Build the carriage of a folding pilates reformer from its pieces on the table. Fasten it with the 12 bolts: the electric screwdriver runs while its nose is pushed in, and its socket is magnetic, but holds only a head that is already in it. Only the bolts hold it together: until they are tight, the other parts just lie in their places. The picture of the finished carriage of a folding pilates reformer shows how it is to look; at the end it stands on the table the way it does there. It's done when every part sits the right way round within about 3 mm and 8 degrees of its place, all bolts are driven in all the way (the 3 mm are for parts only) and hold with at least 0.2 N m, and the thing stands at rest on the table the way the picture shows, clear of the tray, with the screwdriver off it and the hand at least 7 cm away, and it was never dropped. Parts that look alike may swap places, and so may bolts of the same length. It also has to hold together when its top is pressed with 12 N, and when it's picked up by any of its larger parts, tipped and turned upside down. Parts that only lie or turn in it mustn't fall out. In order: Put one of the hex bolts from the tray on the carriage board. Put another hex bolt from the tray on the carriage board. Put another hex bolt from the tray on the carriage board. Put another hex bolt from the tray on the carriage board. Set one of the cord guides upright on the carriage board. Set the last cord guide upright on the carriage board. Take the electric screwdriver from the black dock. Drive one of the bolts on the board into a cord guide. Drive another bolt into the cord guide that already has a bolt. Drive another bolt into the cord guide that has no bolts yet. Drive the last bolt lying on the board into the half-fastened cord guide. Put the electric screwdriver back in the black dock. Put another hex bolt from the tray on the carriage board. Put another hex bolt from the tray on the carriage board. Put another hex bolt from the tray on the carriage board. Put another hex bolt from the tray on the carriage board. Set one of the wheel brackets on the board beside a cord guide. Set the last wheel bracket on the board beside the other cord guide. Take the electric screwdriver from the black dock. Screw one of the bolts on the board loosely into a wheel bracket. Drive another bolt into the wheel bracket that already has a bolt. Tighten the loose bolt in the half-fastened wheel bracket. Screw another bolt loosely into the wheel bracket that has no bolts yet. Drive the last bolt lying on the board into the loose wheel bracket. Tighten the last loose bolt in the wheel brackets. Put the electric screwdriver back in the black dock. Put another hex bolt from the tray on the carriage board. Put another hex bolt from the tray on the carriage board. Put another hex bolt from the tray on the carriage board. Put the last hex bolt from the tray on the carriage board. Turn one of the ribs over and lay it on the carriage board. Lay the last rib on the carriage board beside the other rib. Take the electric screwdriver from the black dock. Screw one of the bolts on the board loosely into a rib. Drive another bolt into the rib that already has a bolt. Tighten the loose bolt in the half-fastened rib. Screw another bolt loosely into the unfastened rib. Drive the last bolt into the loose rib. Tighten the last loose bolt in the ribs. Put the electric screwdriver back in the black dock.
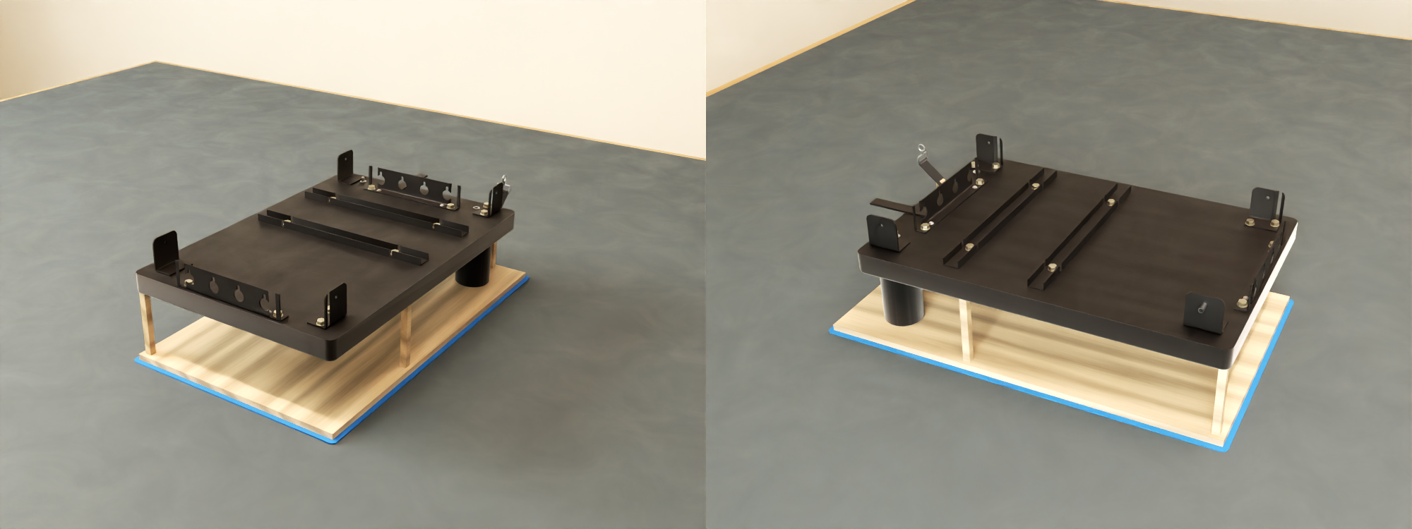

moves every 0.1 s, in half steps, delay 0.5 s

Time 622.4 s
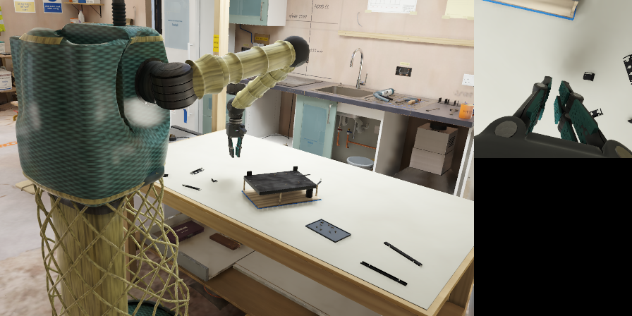C520 R498666729501600497405501469020e552534653

R429516435500466502500
R433516437500466502500
R435516439500466502500
R435520443500466502500e478520526
R439524449500470502503
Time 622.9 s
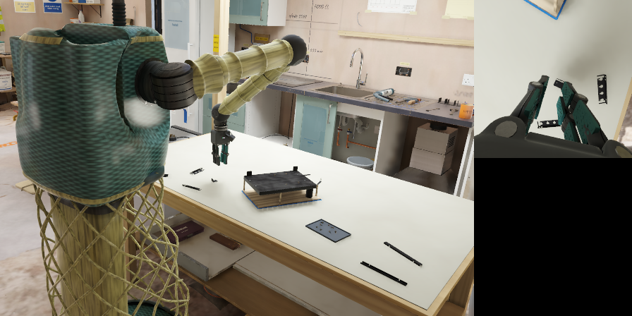C520 R479671712502600499420501440027e549534657

R453522459500476500500
R468518470500484500500
R482516482500492502500
R490512492500496502500
hold
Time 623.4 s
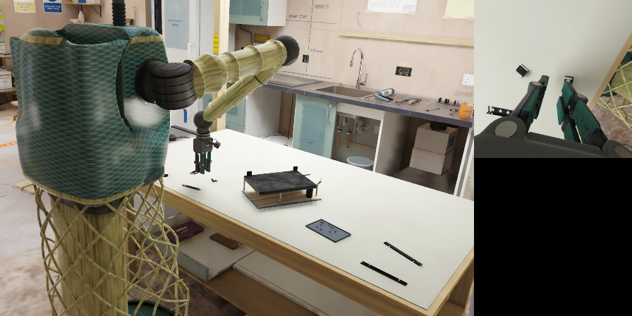C520 R461676696500600500443501418027e543538665

hold
hold
hold
hold
hold
